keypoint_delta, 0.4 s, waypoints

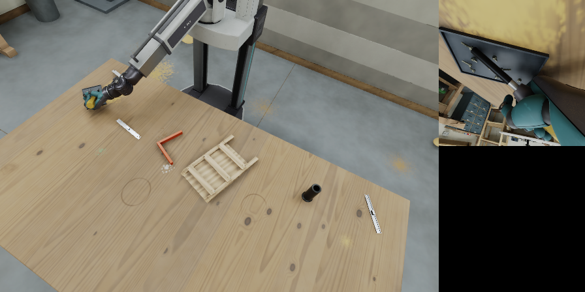R -611 878 810, -98 -20 -1, -19 94 -29, 0, tips 36 64 102, 19 32 73, 5 28 74, -8 26 68, -20 27 68. Base. Camera 943, 6 84 54, 100 -7 0

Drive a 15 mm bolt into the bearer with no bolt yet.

R499499508500500500500500500t497502500i500499496m500500500r499501491l503501485
